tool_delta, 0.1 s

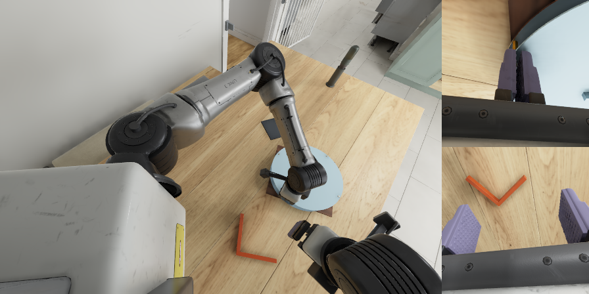R 198 407 -12, 12 98 12, 70 0 -71, 94. L 234 615 160, 0 100 0, 56 0 83, 5. Base. Camera 680, 0 87 50, 100 0 0

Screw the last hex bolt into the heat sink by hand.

R500500499500500500500 L500500500500500510511 B500500500
